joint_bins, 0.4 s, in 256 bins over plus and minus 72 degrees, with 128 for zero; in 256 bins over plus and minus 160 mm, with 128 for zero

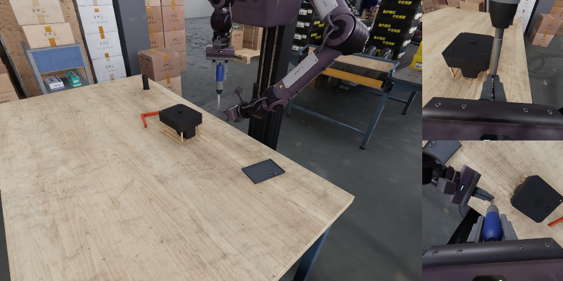R joints 97 0 -109 108 -70 0 151, 321 57 1068, 0 0 -100, 71 -71 0, 30. L joints 42 53 -113 93 11 25 -144, 321 68 902, 15 -90 -42, -99 -17 0, 2. Torso joints 922. Base. Camera 962 785 1394, -53 -64 -55, -78 63 1

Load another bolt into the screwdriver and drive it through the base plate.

128 128 128 128 128 128 128 0 128 129 128 129 128 129 128 0 128 128 128 128
